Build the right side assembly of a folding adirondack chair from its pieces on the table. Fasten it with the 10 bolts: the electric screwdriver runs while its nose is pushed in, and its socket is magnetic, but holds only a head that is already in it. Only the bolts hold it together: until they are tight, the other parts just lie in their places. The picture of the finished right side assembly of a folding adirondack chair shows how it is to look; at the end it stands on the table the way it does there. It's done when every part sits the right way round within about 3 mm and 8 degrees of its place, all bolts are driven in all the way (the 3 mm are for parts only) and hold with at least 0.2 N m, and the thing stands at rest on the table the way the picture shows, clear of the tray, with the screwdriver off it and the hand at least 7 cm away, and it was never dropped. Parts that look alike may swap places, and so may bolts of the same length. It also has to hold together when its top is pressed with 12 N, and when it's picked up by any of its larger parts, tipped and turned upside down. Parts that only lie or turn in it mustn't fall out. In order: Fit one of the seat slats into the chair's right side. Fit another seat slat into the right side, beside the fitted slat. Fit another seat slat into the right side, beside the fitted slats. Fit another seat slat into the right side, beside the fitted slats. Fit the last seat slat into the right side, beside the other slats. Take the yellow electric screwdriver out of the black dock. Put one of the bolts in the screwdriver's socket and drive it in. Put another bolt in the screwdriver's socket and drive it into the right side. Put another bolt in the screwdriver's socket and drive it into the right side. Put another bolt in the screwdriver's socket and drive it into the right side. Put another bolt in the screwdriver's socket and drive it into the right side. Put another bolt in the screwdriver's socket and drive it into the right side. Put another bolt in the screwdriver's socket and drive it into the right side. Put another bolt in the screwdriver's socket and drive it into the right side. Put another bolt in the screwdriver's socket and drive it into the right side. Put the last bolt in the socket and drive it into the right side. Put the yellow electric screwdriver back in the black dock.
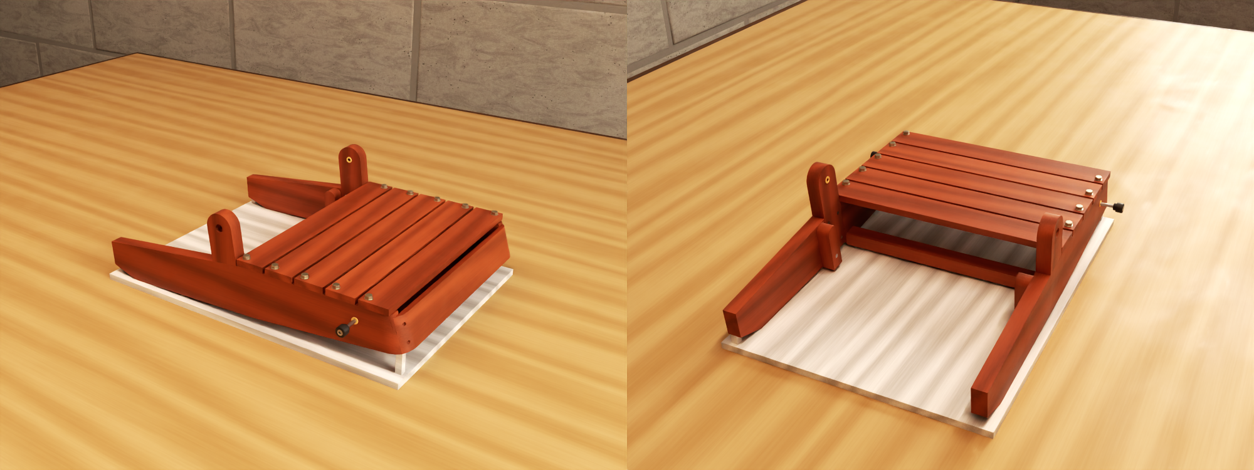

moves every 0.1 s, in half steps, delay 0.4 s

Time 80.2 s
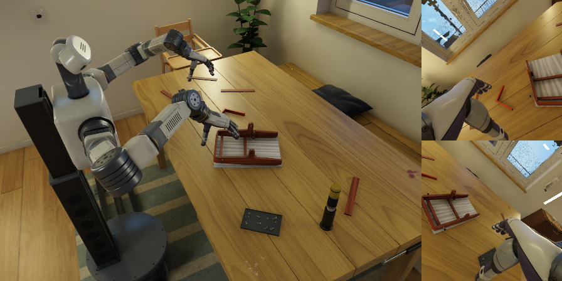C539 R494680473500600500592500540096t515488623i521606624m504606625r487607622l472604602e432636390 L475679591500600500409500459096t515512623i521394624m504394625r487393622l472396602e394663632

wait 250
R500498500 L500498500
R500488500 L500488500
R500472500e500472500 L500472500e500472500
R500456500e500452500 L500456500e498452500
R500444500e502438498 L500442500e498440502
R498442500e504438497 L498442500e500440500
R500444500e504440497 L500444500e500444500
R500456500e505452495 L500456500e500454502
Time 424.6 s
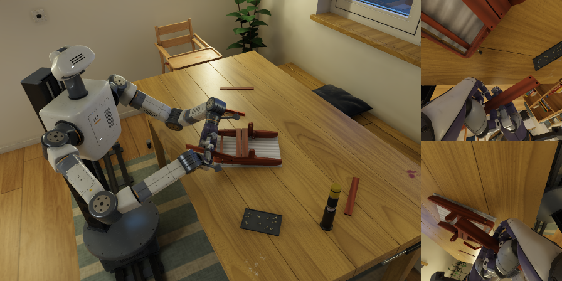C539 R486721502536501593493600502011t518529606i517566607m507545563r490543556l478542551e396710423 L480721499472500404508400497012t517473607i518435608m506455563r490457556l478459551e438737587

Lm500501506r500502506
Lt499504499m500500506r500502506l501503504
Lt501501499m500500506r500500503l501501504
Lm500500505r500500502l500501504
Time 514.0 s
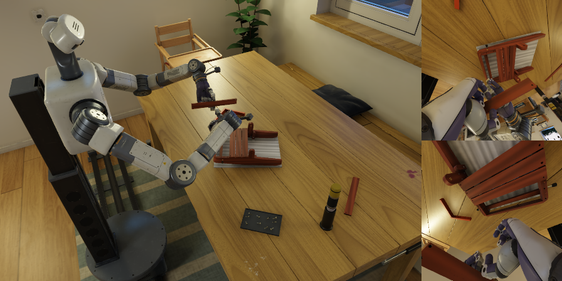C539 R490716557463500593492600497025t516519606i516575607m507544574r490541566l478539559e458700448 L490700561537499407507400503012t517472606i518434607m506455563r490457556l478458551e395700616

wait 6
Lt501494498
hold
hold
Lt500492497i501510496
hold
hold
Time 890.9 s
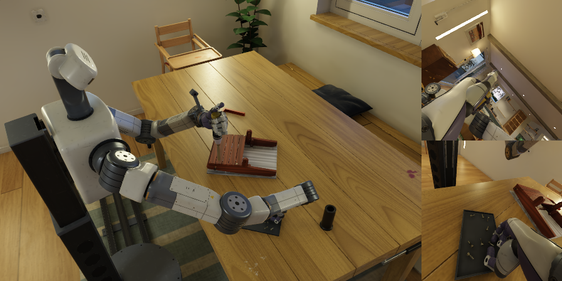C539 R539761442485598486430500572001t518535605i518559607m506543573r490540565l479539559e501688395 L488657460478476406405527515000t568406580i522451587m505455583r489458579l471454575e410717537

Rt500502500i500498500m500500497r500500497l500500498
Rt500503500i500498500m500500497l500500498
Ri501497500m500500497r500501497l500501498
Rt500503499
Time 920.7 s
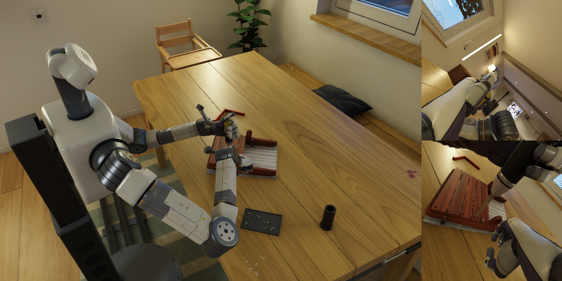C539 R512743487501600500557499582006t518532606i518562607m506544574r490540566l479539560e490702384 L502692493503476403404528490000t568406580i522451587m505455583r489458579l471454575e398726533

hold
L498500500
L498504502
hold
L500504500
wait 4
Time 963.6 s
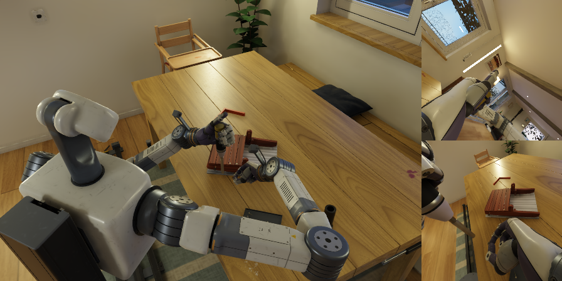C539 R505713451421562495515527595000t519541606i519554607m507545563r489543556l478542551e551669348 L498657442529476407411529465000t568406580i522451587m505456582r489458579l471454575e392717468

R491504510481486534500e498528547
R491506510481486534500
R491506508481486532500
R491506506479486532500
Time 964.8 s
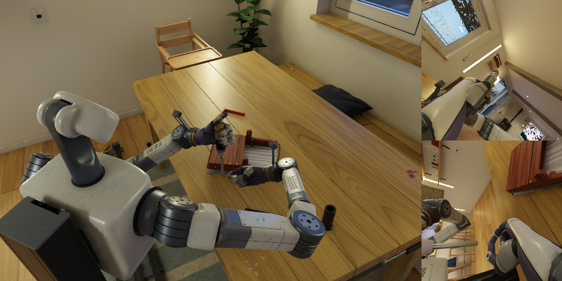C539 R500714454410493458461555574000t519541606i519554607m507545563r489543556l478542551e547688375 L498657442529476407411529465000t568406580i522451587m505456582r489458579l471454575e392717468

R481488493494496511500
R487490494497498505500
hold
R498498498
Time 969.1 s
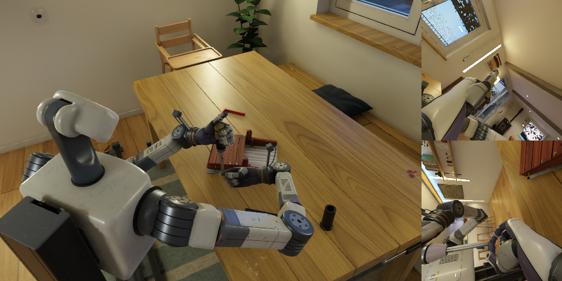C539 R495708452421465451439551561000t519542606i519554607m507545563r489543556l478542551e542695381 L498657442528476407411529465000t568406580i522451587m505456582r489458579l471454575e392717468

R500500500531500513500
R500498502531500513500
R500498500522500508500
hold
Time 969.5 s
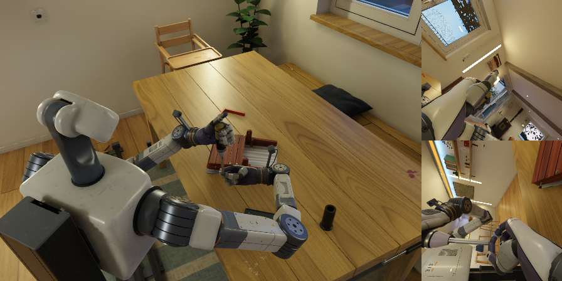C539 R495709453423469445436532570000t519542606i519554607m507545563r489543556l478542551e538701382 L498657442528476407411529465000t568406580i522451587m505456582r489458579l471454575e392717468

L498502500500500502500
hold
R500498500 L500500500
L500500500
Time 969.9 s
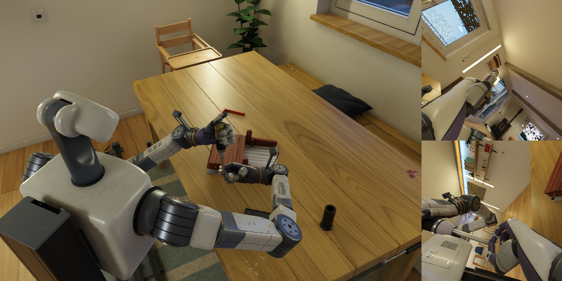C539 R495709453425474439434513574000t519542606i519554607m507545563r489543556l478542551e535704385 L498657442528475407411529465000t568406580i522451587m505456582r489458579l471454575e392717468

R500498500500504500500
R500498498500516500500e501508467
R499498496500530500500e500518441
R499498496502540500500e497522423
R499500496500538500500e496520428
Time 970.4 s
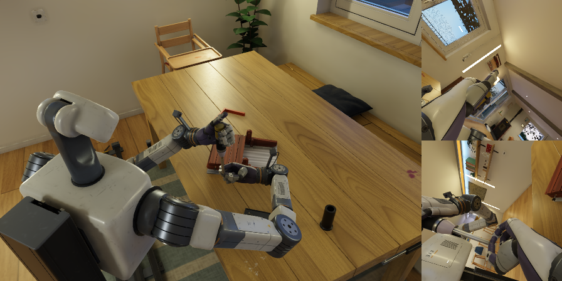C539 R495709453425474439434512574000t519542606i519554607m507545563r489543556l478542551e535704385 L498657442528475407411529465000t568406580i522451587m505456582r489458579l471454575e392717468

R500498498500524500500
hold
R500498500500502500500
hold
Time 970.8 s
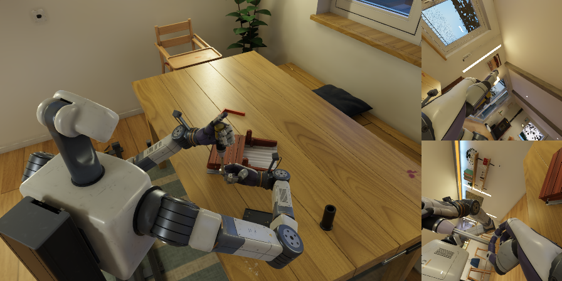C539 R495709453416474452448512584000t519542606i519554607m507545563r489543556l478542551e535707376 L498657442528475407411529465000t568406580i522451587m505456582r489458579l471454575e392717468

hold
hold
R500500500500506500500
R500500498500520500500e490512463
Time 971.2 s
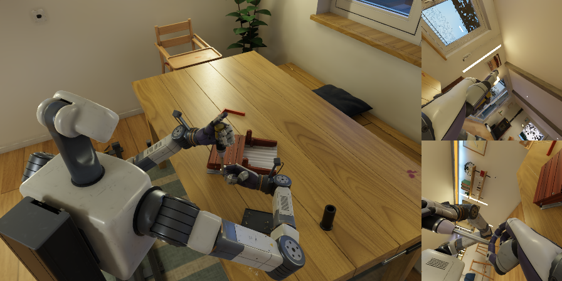C539 R494709453412474461457512590000t519542606i519554607m507545563r489543556l478542551e535709370 L498657442528475407411529465000t568406580i522451587m505456582r489458579l471454575e392717468

R499500496500532500500e481520438
R499498494500538498500e477522427
R499498494500536498500t502512492
R499498496500522500500e485510458
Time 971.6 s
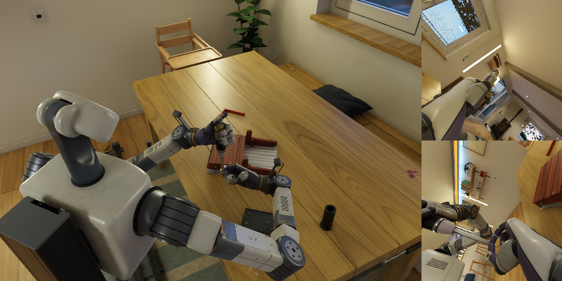C539 R494709453411474462458512590000t519542606i519554607m507545563r489543556l478542551e535709369 L498657442528475407411529465000t568406580i522451587m505456582r489458579l471454575e392717468

hold
hold
hold
hold
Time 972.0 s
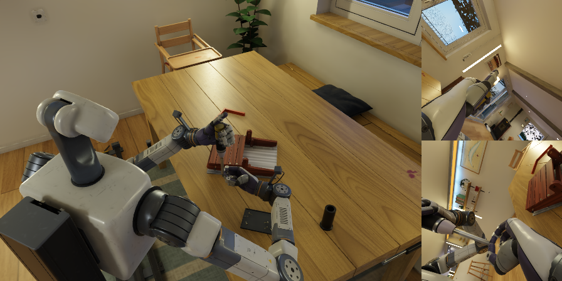C539 R494709453405475484480512597000t519542606i519554607m507545563r489543556l478542551e531712357 L498657441528475407411529465000t568406580i522451587m505456582r489458579l471454575e392717468

hold
R498498502506502499500
R499496506518502497500e478526514
R499496508524500496500
R499498506524500496500
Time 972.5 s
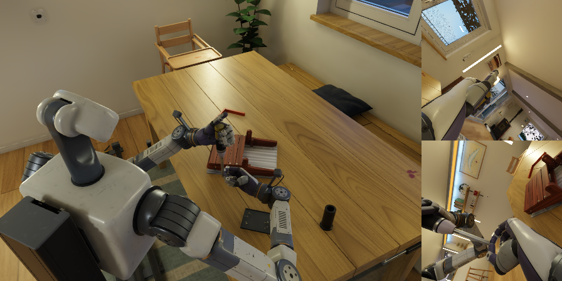C539 R494709453404474487483512598000t518542606i519554607m507545563r489543556l478542551e530713355 L498657441528475407411528465000t568406580i522451587m505456582r489458579l471454575e392717467

R501498504516500497500
R500498502
hold
R500500500
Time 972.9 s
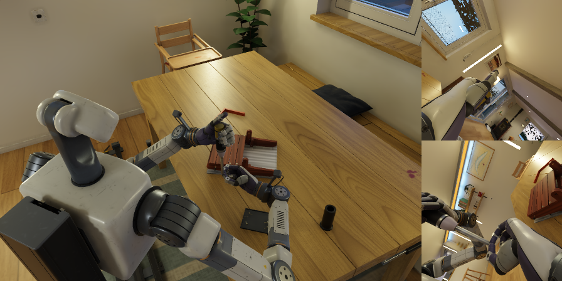C539 R494709454404478485484501599000t518542606i519554607m507545563r489543556l478542551e527717357 L498657442529476407411529465000t568406580i522451587m505456582r489458579l471454575e392717468

hold
hold
R500500500
hold
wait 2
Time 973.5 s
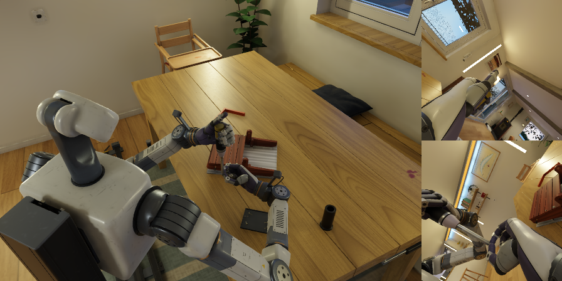C539 R494709455404479484484496599000t518542606i519554607m507545563r489543556l478542551e526718359 L498657442528476407411529465000t568406580i522451587m505456582r489458579l471454575e392717468

hold
R500500500
hold
R500502500
Rt503513491
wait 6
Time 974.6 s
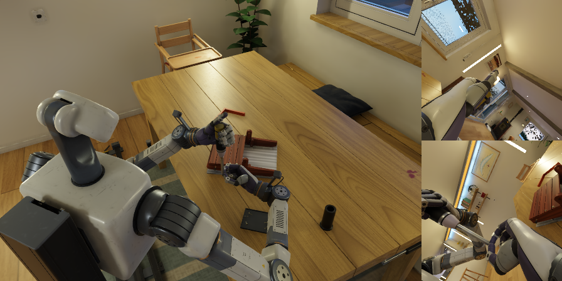C539 R494709455404479484484496599000t519541606i519554607m507545563r489543556l478542551e526718359 L498657442528476407411529465000t568406580i522451587m505456582r489458579l471454575e392717468

Ri502488493
hold
hold
hold
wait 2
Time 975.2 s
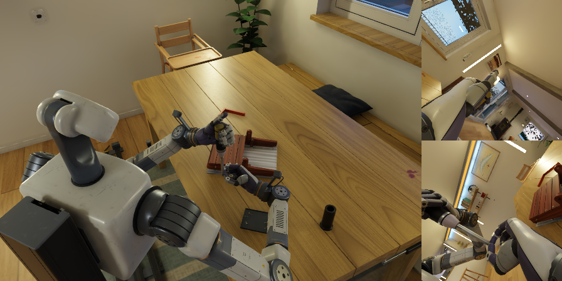C539 R494709455404479484484496599000t519541606i519553607m507545563r489543556l478542551e526718359 L498657442528476407411529465000t568406580i522451587m505456582r489458579l471454575e392717468

hold
hold
hold
R500502500
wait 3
Rt501514490
Ri502489493
hold
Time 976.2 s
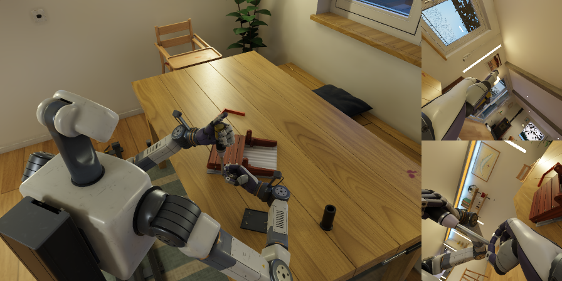C539 R494709455404479484484496599000t519541606i519553607m507545563r489543556l478542551e526718359 L498657442528476407411529465000t568406580i522451587m505456582r489458579l471454575e392717468

hold
hold
hold
hold
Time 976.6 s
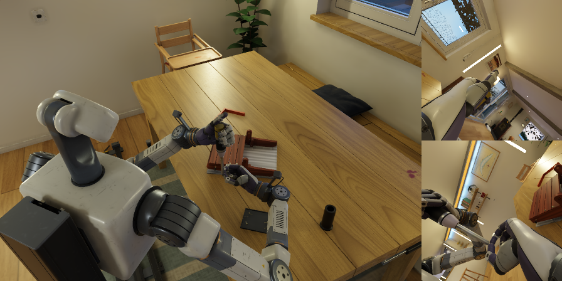C539 R494709455404479484484496599000t519541606i519553607m507545563r489543556l478542551e526718359 L498657442528476407411529465000t568406580i522451587m505456582r489458578l471454575e392717468

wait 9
Rt500508495i500494496
Rt500501500i500499500
Rt500498500i500502500
Rt500496500i500504500
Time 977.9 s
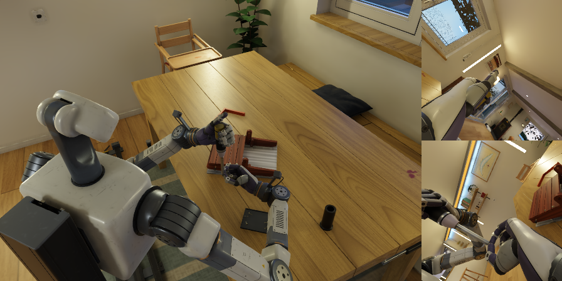C539 R494709455404479484484496599000t519541606i520553607m507545563r489543556l478542551e526718359 L498657442528476407411529465000t568406580i522451587m505456582r489458579l471454575e392717468

Rt500491500i500509500m500499502r500499502l500499501
Rt499491500i499508500m500499506r501497503l501498503
Rt499494500r500498506l501498506
Rm500500506r500500504
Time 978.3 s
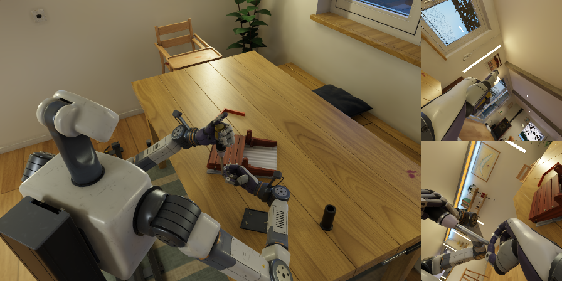C539 R494709455404479484484496599000t519540607i519554607m507545563r489543556l478542551e526718359 L498657442528476407411529465000t568406580i522451587m505456582r489458578l471454575e392717468

Rt499500500m500500506r500500503
Rr500500502l500500502
R502500500m500500503r500500502l500500502
R506502501r500500502
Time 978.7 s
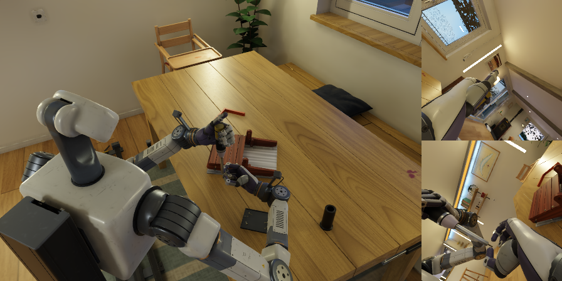C539 R494709455404479484484496599007t518531607i519562607m507544568r490540561l479539555e526718359 L498657442528475407411528465000t568406580i522451587m505456582r489458578l471454575e392717468

R512506502r500500502
R521510503l500500501
R527512506499500496500r500500502
R530514509499502492500
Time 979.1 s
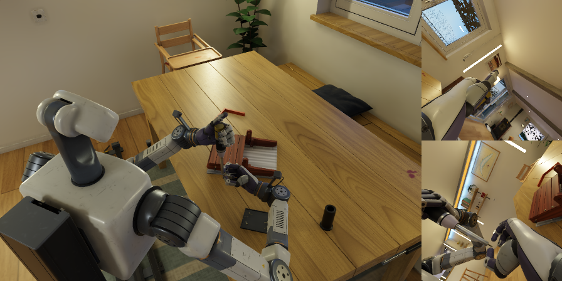C539 R494710455404479484484496599007t518531607i518563607m507544573r490541564l479539558e526718359 L498657442529475407411528465000t568406580i522451587m505456582r489458578l471454575e392717468

R528514511498506486500 L501500504
R523514514495508481500 L500504510502498500500
R515514518491510473500 L500510524502496500500
R510514521490512467500 L501520540502494500500
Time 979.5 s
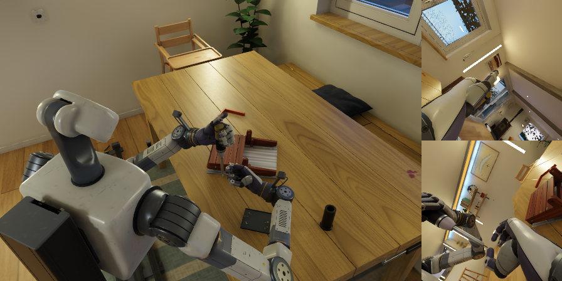C539 R499712456403481484484497599007t518531607i518563607m507544574r490541566l478539560e526718361 L498657442529475407411528465000t568406580i522451587m505456582r489458578l471454575e392717468

R504514522490514463500 L502528560502492500500
R502514522489514461500 L505536578502490500500
R501514520487514462500 L505540592500488500500
R501512520488514464500 L506542596500486500500e499496506
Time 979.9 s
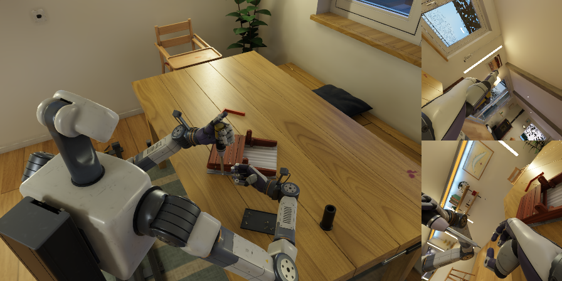C539 R503715459401494490490503599007t518531607i518563607m507544574r490541566l478539560e529715362 L498659445530476408411529464000t568406580i522451587m505456582r489458578l471454575e391718467

R501514520490516463500 L506540596502486500500
R501514520490514463500 L506538596502486500500
R502512522489514461500 L506540596502488500500
R502514522489514461500 L504542595502488502500
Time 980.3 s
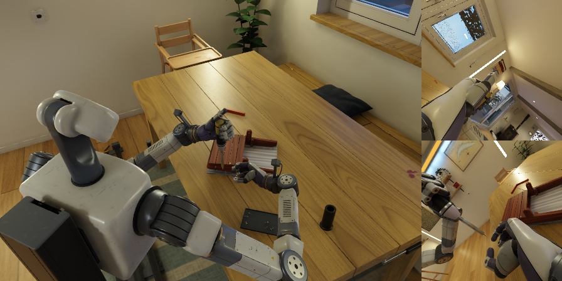C539 R503719464402520499501512599007t518531607i518563607m507544574r490541566l478539560e534709360 L499666461537475410414529457000t568406580i522451587m505456582r489458578l471454575e391719466

R500514522490516463500 L503542587502488502500
R498514523490514463500 L502542573500488500500
R498514523488514464500 L503540552500490500500
R498514525488514464500 L502538534
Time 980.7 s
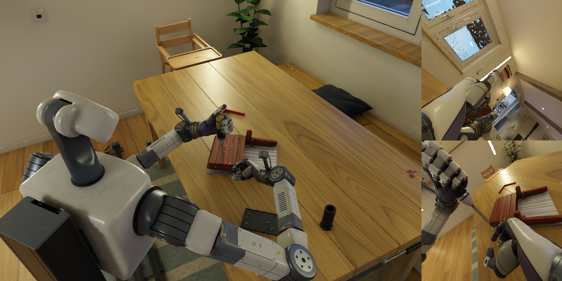C539 R504723468410544505514517597007t518531607i518563607m507544574r490541566l478539560e539702359 L501675481544476414419529450000t568406580i522451587m505456582r489458578l471454575e393717468

R498514525489514461500 L501534520
R498514525489514461500 L501526508
R498516523489514461500 L500518500
R496516523490514463500 L499512496
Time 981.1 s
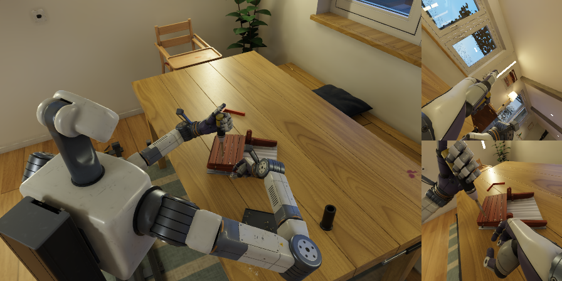C539 R504727473425565509528519594007t518531607i518563607m507544574r490541566l478539560e543697362 L501683494551475417422529444000t568406580i522451587m505456582r489458578l471454575e396714469

R496516523490514463500 L500508498502498502500
R498516523490514463500
R498516525489514461500 L500502500
R496518525487514462500
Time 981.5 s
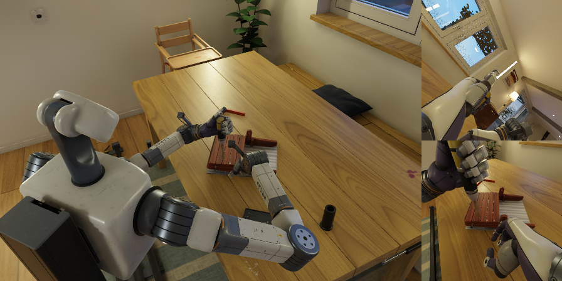C539 R505730478445583510542517589007t518531607i518563607m507544574r490541566l478539560e543696370 L502688496551475417423529444000t568406580i522451587m505456582r489458578l471454575e398714469

R496518523488514464500
R496520523490514463500 L500498498
R497522521490512467500
R495524519491510473500
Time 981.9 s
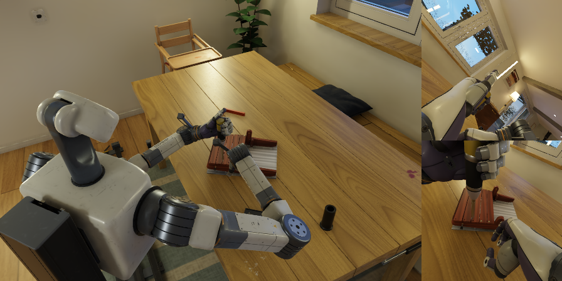C539 R505734483469595508554511584007t518531607i518563607m507544574r490541566l478539560e540699380 L502689496552476418423529443000t568406580i522451587m505456582r489458578l471454575e397714468

R498526512495508481500
R497526507498504486500
R500522502
R498514500
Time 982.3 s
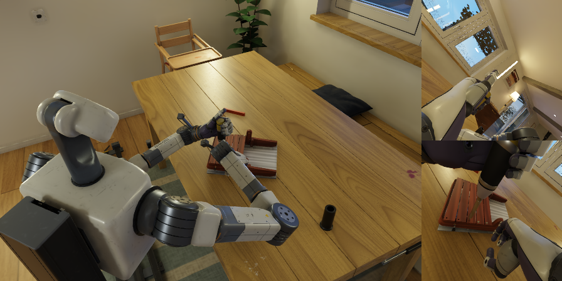C539 R505738487492600502563503578007t518531607i518563607m507544574r490541566l478539560e535701393 L502689496552476418423529443000t568406580i522451587m505456582r489458578l471454575e397714468

R500506500
hold
R500500500
hold
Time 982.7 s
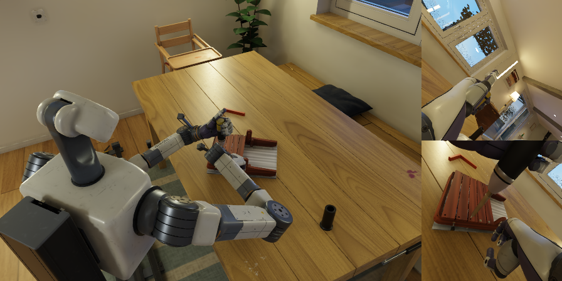C539 R506743488500600501565500576007t518531607i518563607m507544574r490541566l478539560e532703397 L502689496552476418423529443000t568406580i522451587m505456582r489458578l471454575e397714468

hold
hold
hold
hold
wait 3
